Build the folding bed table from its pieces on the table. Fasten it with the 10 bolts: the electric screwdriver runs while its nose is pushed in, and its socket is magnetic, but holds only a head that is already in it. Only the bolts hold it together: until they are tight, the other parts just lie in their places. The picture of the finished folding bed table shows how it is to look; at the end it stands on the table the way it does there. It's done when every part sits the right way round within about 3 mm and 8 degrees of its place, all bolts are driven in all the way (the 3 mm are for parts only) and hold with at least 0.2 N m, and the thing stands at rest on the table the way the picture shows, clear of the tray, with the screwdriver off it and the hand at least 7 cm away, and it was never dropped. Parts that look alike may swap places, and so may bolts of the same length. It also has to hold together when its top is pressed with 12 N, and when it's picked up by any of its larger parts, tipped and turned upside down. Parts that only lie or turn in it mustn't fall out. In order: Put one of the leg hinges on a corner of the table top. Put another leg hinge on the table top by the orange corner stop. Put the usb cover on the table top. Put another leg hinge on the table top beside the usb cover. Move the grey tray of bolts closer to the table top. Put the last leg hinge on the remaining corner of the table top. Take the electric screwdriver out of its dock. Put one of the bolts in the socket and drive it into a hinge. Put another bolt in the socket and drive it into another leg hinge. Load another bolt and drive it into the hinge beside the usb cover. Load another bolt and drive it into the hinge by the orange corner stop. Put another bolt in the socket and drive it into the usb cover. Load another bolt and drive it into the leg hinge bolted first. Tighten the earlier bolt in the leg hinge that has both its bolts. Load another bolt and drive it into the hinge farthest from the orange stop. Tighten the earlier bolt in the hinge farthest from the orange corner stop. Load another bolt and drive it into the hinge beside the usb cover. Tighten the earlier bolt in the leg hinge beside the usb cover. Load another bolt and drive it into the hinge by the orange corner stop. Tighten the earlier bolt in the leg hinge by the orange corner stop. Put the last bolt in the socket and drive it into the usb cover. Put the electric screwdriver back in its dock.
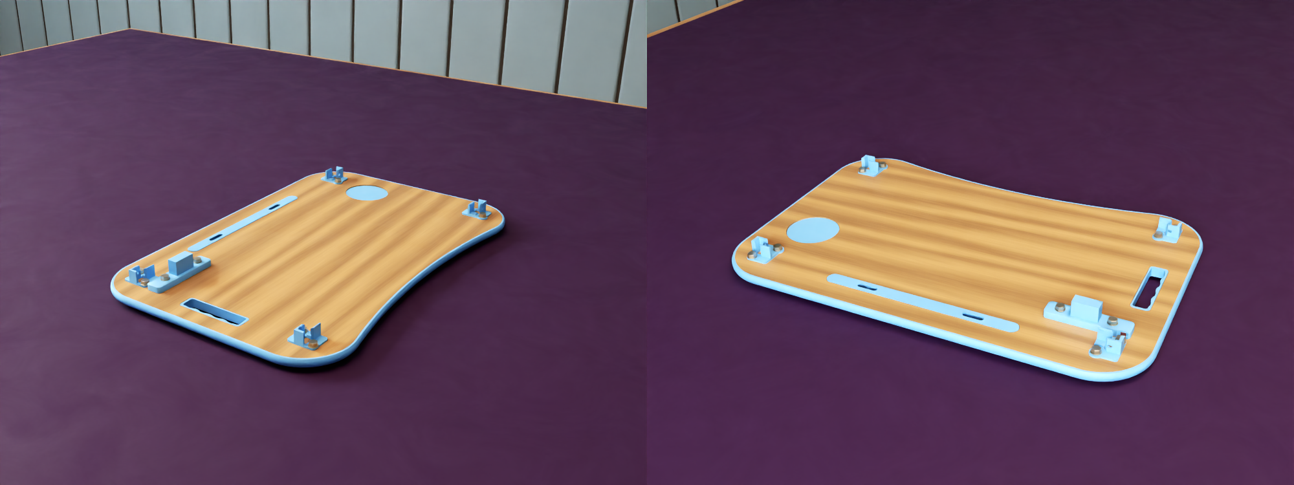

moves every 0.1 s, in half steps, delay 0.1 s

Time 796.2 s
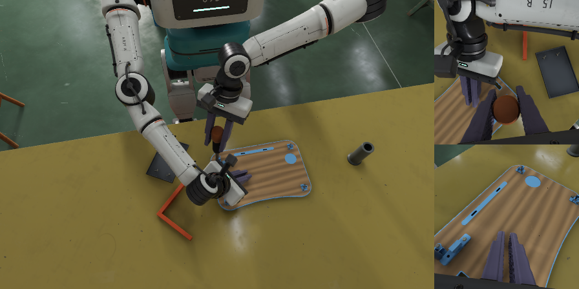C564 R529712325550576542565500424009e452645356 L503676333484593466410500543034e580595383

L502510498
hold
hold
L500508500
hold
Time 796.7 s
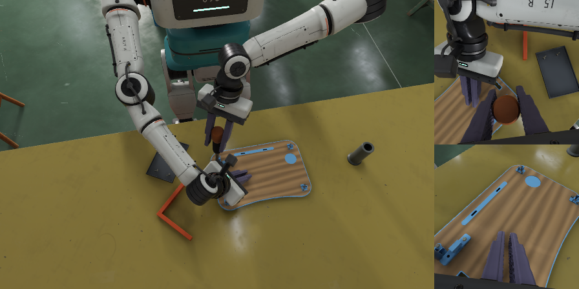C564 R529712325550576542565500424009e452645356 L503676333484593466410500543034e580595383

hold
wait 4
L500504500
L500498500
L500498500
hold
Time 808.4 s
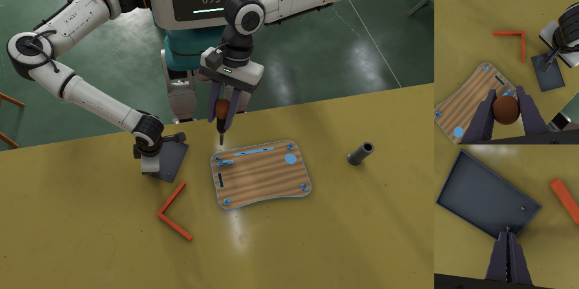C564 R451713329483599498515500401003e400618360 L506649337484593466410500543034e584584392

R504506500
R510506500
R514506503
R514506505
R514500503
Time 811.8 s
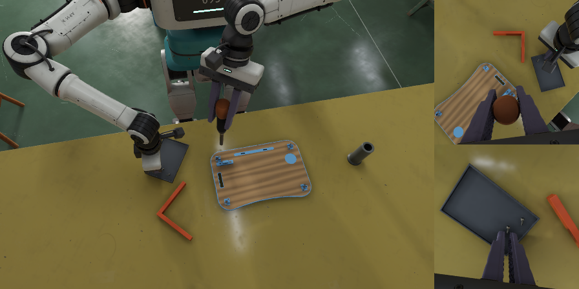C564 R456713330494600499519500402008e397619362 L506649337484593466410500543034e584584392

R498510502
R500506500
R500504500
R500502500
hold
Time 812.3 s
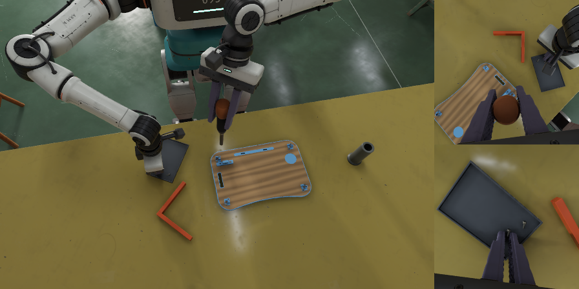C564 R456715330494600499522501403008e397620361 L506649337484593466410500543034e584584392

R500500500500500500492
hold
hold
hold
hold
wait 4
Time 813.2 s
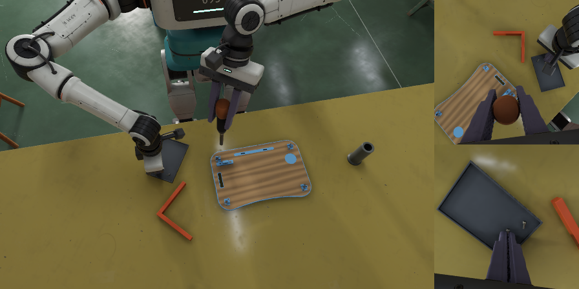C564 R456715330494600499522501403001e397620361 L506649337484593466410500543034e584584392

hold
hold
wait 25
R500496500
R500490500e500488500
R506482502502500494500
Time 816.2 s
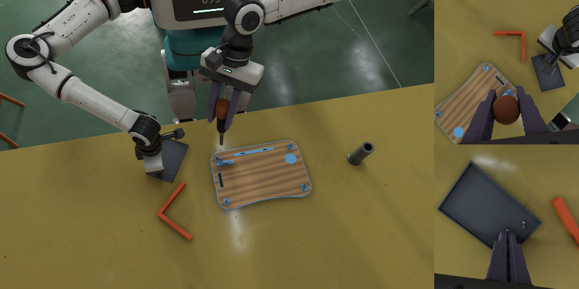C564 R456715330494600499522500403002e397620361 L506649337484593466410500543034e584584392

R514478503504498488500
R526480505509498474500
R540480510514496460500
R556484512518496447500
R565486515522494437500
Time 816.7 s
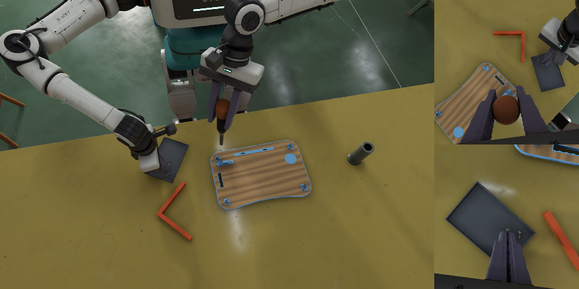C564 R463709332517598507525503403002e392620365 L506649337484593466410500543034e584583391

R570486513523494433500 L496498500
R570484513521496431500 L492498498
R568482513521496431500 L484498497
R566482513519498431500 L478498495
R564480512519498433500 L476498495
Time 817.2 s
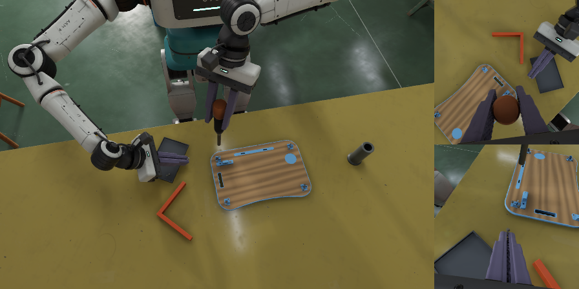C564 R481705335570566527532505405002e386635370 L504649336484593466410500543034e582583390

R560478510516498439500 L480498495
R556480512512500450500 L486498499
R551484514509500464500e526542497
R543488514505500480500 L500498500
R538492513
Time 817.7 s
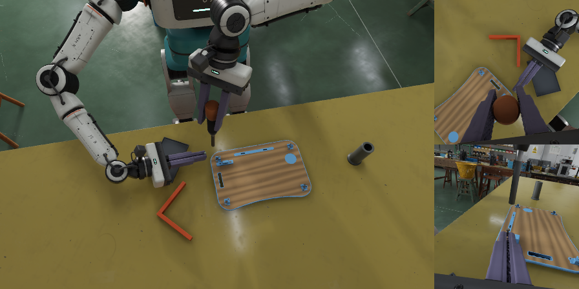C564 R496701338591525534534501406002e393653371 L500649336484593466410500543034e578583389

R526496511500500498500
R516500509
hold
R502500502
hold
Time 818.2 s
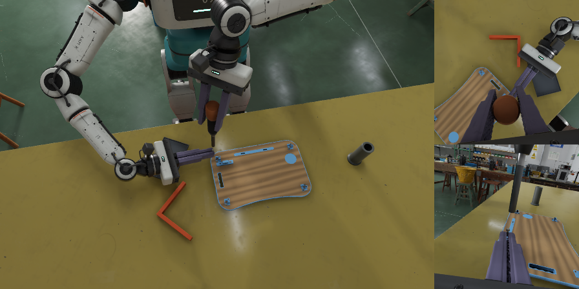C564 R501700340591523534534500406002e395655371 L500649335484593466410500543034e578583389

R500500500
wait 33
L500500502500502500500
L498506502500516500500
L496514504500532500500
L496520504500540500500
L496522504500540500500
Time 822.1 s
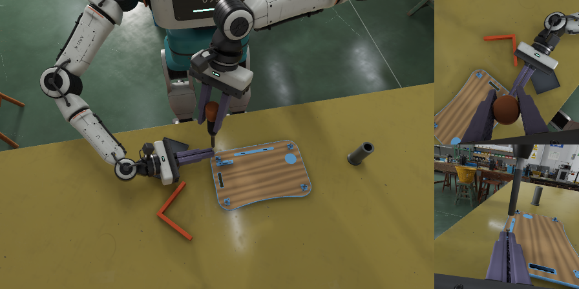C564 R501700340591523534534500406002e395655370 L499651336480593468416500554034e580586388

L496518504500532500500e514520495
L496514504500522500500
L498510502500510500500
L500506500
L502502500500500500500
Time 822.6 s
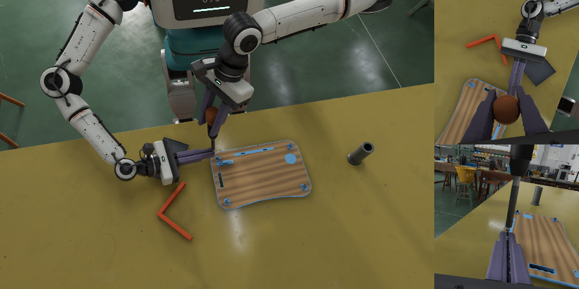C564 R501700340591523534534500406002e395655371 L498656336473593474432500573034e583592386

L500502502
L500502500500498500500
L500502500500494500500
L502500498500484500500
L504498498500472500500
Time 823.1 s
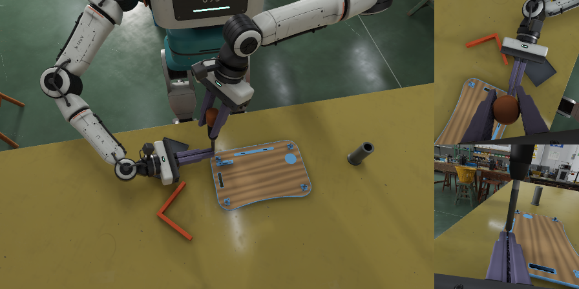C564 R501700340591523534534500406002e395655370 L498657336473593474430500572034e584592386

L504498498500466500500
L504500498500464498500
L504500496500462500500
L506500498500462500500
L506498498500462500500e474474505
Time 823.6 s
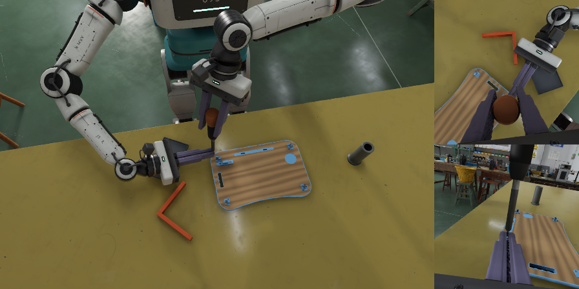C564 R501700340591523534534500406002e395655370 L500657336482593467412500547034e580587387

L506498498500464500500
R500498500 L504500498500464500500
L506500500500462500500
L506500500500462500500
L506500502500464500500
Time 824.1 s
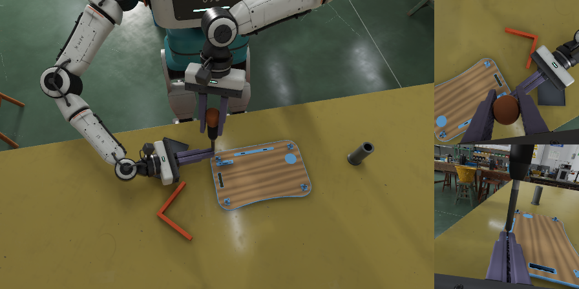C564 R501700340591523534534500406002e395655370 L502657335495593463401500513034e573582388

L504500502500464500500
L504500500500462500500
L504500500500462500500
L506498502500464500500e470488505
L506498502500464500500
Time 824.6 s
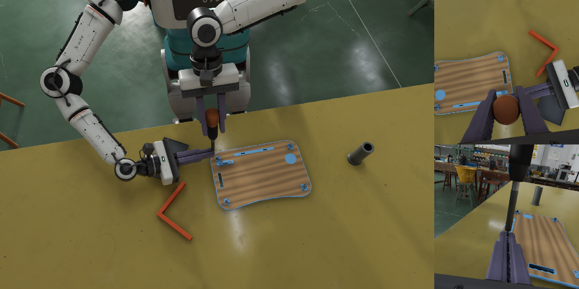C564 R501700340591523534534500406001e395655370 L503657336509593464403500477034e565579388

L504498502500468500500
L500498502500492500500
L498498500500518500500
L496498498500530500500
L496500498502532500500
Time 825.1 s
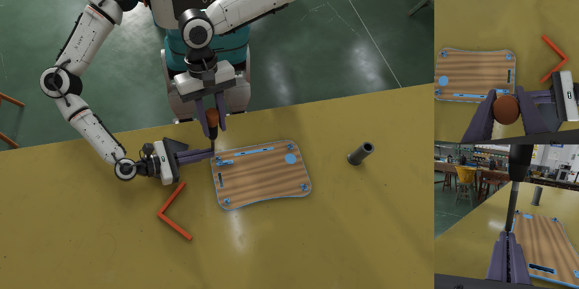C564 R501700340591523534534500406002e395655370 L504657336514593465407500464034e561578388

L494500500500532500500
L496500500500530500500
L498498500500520500500
hold
hold
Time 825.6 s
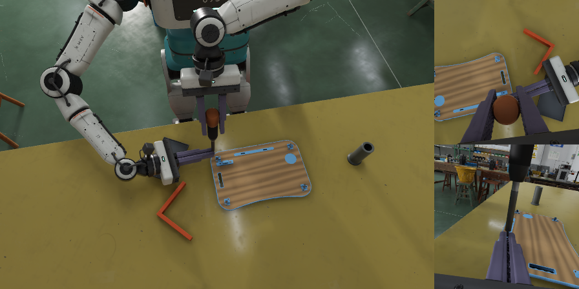C564 R501700340591523534534500406002e395655370 L503658335504593463401500490034e567580388

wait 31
R500500500500500500515
R500500500500500500508
hold
hold
hold
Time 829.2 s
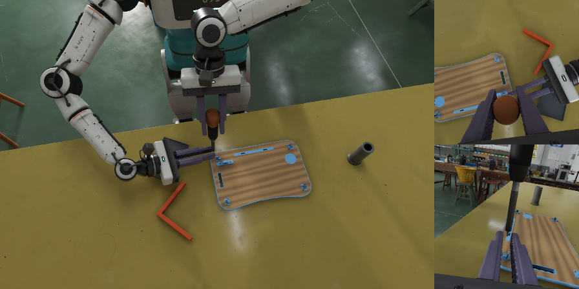C564 R501700340591523534534500406017e395655370 L503658335504593463400500490034e568580388

hold
hold
R496500500 L498496502
R492502498 L500490502
R484504493 L500484498
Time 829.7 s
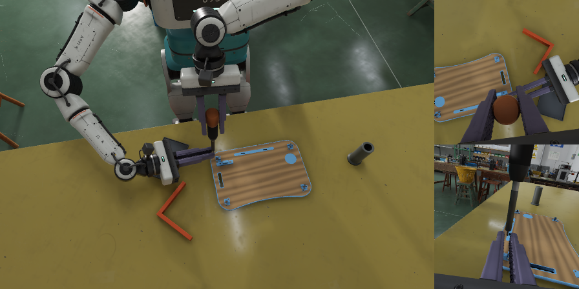C564 R500700340591523534534500406010e395655371 L502657336504593463400500490034e567580388

R478504489500500502500 L502480494500502500500
R487506481498500504500 L507482482500506500500
R501508474498500508500 L511488466500510500500
R525510467496500512500 L518498447502516500500e512518490
R544512462493500516500 L523508431500522500500
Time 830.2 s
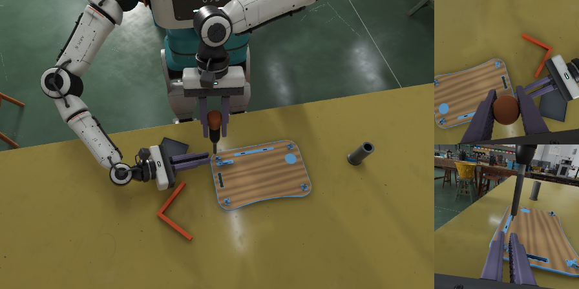C564 R498702335590527533534501406010e396654369 L504654330502593463400500496034e569581388

R556514458493500518500 L525514423500524502500
R560514458493500518500 L527516419500524502500
R554516462493500518500 L527516421498524500500
R543518468493502514500 L523520427496522500500
R531520479496502510500 L516524445498518500500
